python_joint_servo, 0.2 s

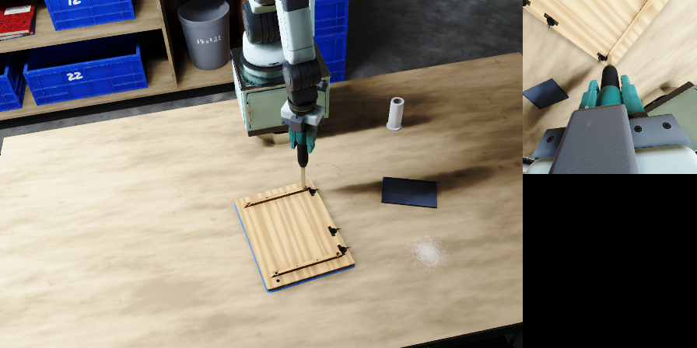R joints -2 22 3 140 -4 18 44, 308 -5 188, 0 0 -100, -58 -81 0, 35. Camera 1352 -247 1173, -70 9 -71, 18 98 -6
arm.servo_j([-0.033, 0.377, 0.056, 2.442, -0.074, 0.315, 0.775])
arm.gripper.move(0.035)

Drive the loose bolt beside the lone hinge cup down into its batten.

arm.servo_j([-0.034, 0.380, 0.055, 2.443, -0.074, 0.310, 0.775])
arm.gripper.move(0.025)
